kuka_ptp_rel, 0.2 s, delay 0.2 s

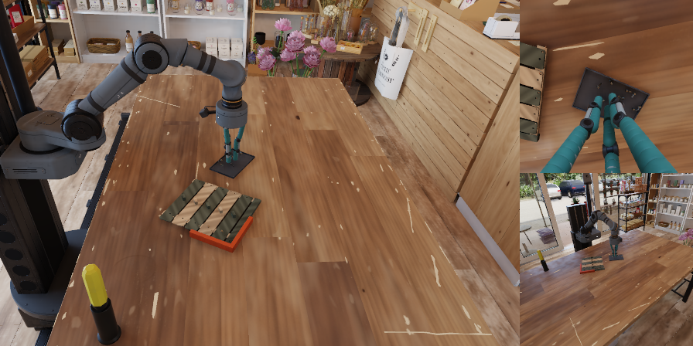R joints 20 -30 40 75 -22 76 -45, 638 21 34, 0 0 -100, -56 83 0, 16. Torso joints 583. Base. Camera 624 -1090 802, 9 80 -60, 100 -6 6

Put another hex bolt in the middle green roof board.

PTP_REL {A1 0.27, A2 -0.36, A3 0.81, A4 0.99, A5 0.76, A6 -2.21, A7 1.86}
